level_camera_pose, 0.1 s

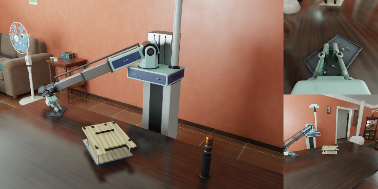R -569 773 1749, 65 34 -68, -72 0 -69, 11. Base. Camera 792, 1 35 94, 100 -3 0
R358693687565534432428500431011 B500500500

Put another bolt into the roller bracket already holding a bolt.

R358693687565534432428500431000
